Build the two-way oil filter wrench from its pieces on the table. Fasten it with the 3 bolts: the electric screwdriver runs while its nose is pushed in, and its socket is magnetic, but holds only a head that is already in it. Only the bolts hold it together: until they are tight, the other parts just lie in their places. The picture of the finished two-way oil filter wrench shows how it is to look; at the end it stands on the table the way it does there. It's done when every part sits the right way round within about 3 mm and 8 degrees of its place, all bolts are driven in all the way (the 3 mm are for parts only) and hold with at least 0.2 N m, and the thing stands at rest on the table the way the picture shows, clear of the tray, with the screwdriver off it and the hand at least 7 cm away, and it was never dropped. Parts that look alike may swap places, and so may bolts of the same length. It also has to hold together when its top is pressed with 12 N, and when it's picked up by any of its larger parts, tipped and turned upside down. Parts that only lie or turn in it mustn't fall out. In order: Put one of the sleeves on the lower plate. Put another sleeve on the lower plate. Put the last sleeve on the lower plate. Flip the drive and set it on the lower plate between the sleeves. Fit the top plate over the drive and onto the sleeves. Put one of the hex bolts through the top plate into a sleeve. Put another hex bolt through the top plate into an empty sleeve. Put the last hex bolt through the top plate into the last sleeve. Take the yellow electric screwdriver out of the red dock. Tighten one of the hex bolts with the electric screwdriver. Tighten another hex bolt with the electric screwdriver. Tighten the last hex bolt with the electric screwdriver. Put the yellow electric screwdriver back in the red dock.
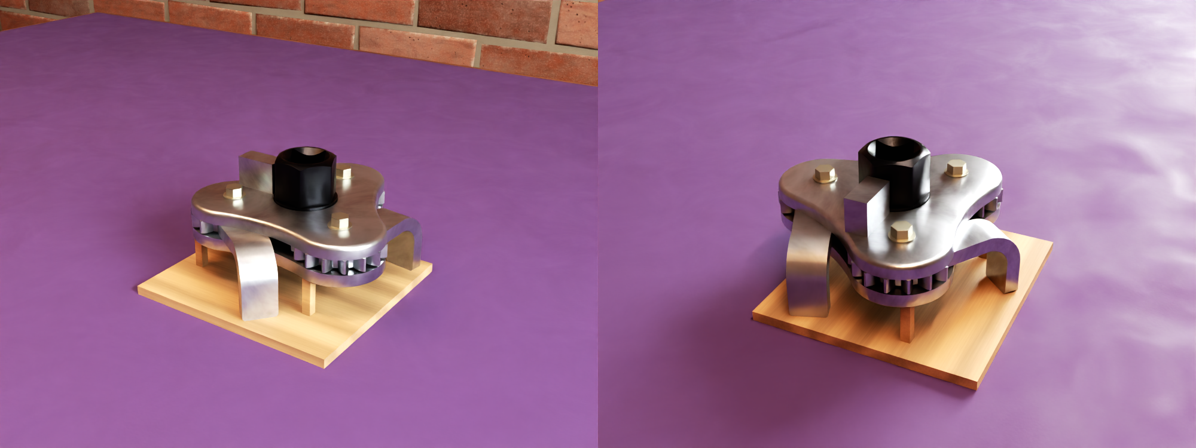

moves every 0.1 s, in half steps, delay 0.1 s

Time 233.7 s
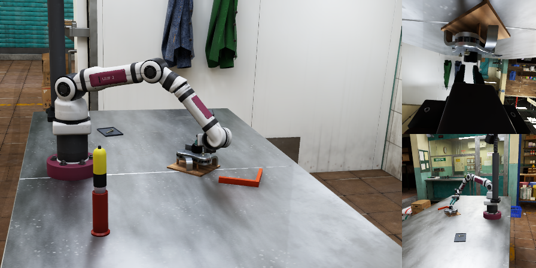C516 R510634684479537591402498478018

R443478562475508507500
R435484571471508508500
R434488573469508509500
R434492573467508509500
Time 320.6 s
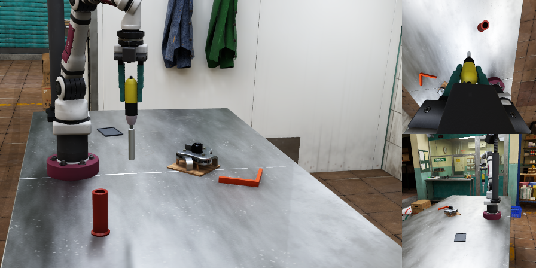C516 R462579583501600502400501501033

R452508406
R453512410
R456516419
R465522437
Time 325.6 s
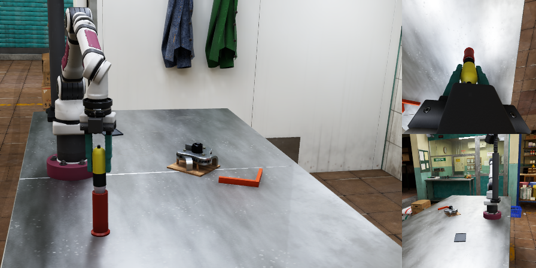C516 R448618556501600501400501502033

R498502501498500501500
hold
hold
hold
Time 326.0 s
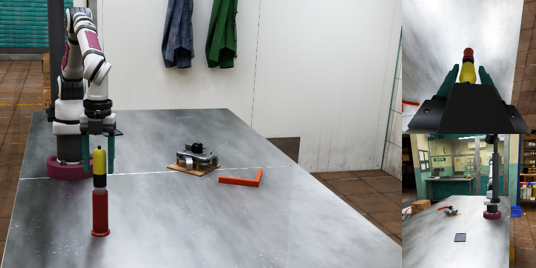C516 R448619556500600500400500502048

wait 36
R500496500
R500486500
R500472500
R500460500
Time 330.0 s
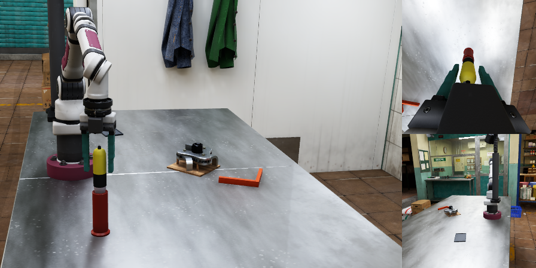C516 R448617556500600500400500502048

R502448499
R502440499
R500440500
R499450498
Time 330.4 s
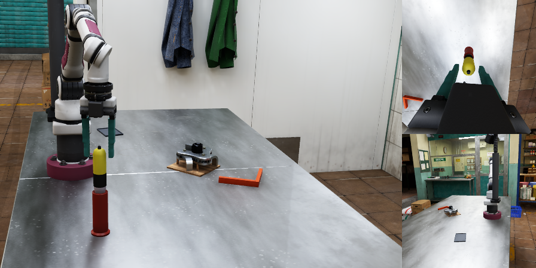C516 R448607556500600500400500502048

R499462498
R502476499
R500488500
R500496500
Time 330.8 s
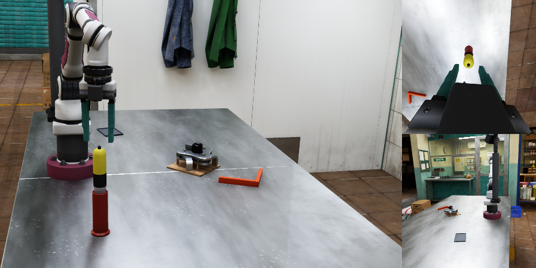C516 R448598556500600500400500502048

hold
hold
hold
hold
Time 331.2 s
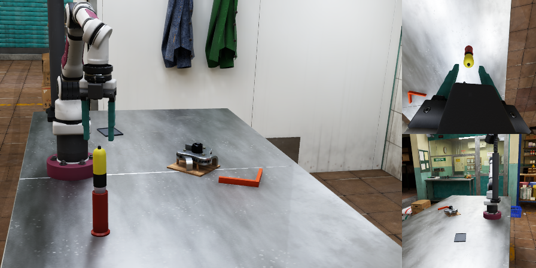C516 R448597556500600500400500502048

hold
hold
hold
hold
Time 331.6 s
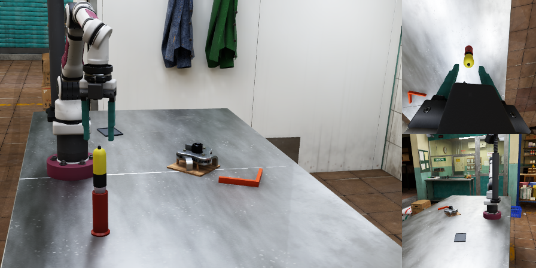C516 R448597556500600500400500502048

done
